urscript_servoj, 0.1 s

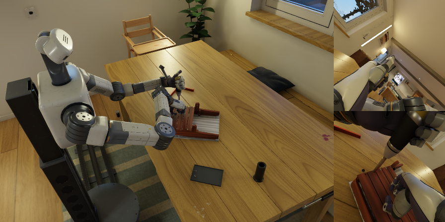R joints 63 9 -81 84 27 -82 78, 589 52 68, 0 0 -100, 100 -5 0, 7, tips 18 31 106, 18 63 107, 6 43 74, -10 40 66, -21 39 59. L joints 40 16 -20 55 138 -79 -12, 597 86 261, -53 -82 23, -83 44 -34, 0, tips 69 -93 80, 22 -49 86, 5 -42 80, -11 -41 78, -29 -45 74. Torso joints 679. Base. Camera 132 -1002 1037, 27 73 -63, 92 -40 -7
servoj([1.0920, 0.1547, -1.4161, 1.4623, 0.4670, -1.4320, 1.3543]) # right
rq_move(237) # right
set_thumb([0.018, 0.031, 0.106]) # right
set_index([0.018, 0.063, 0.107]) # right
set_middle([0.006, 0.043, 0.074]) # right
set_ring([-0.010, 0.040, 0.066]) # right
set_little([-0.021, 0.039, 0.059]) # right
servoj([0.7043, 0.2836, -0.3534, 0.9567, 2.4065, -1.3854, -0.2051]) # left
rq_move(255) # left
set_thumb([0.069, -0.093, 0.080]) # left
set_index([0.022, -0.049, 0.086]) # left
set_middle([0.005, -0.042, 0.080]) # left
set_ring([-0.011, -0.041, 0.078]) # left
set_little([-0.029, -0.045, 0.074]) # left
set_torso([0.679])
set_base([0.000, 0.000, 0.0000])

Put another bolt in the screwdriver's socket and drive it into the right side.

servoj([1.0924, 0.1532, -1.4159, 1.4583, 0.4681, -1.4304, 1.3526]) # right
rq_move(236) # right
set_middle([0.006, 0.044, 0.074]) # right
set_ring([-0.010, 0.040, 0.065]) # right
set_little([-0.021, 0.039, 0.060]) # right
servoj([0.7051, 0.2821, -0.3548, 0.9440, 2.4045, -1.3886, -0.2072]) # left
set_thumb([0.065, -0.095, 0.080]) # left
set_index([0.022, -0.047, 0.083]) # left
set_middle([0.005, -0.042, 0.076]) # left
set_ring([-0.011, -0.041, 0.074]) # left
set_little([-0.029, -0.044, 0.072]) # left
set_base([0.000, 0.000, 0.0002])
